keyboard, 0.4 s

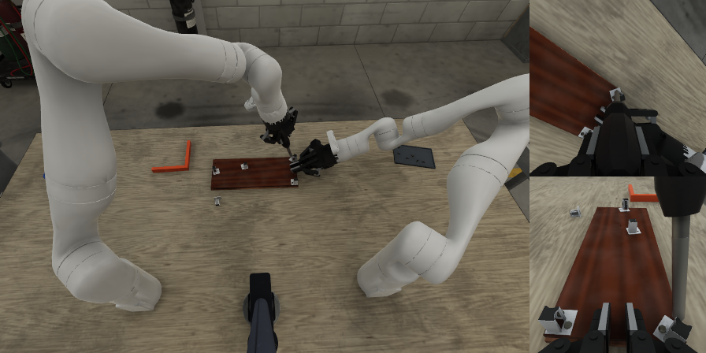R 118 777 551, -88 47 -7, -8 -1 100, 13. L 58 623 562, 24 94 25, 73 -35 59, 28. Camera 813, 0 84 55, 100 0 0

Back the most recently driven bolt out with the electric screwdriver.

L> a3 r10 s2 x28
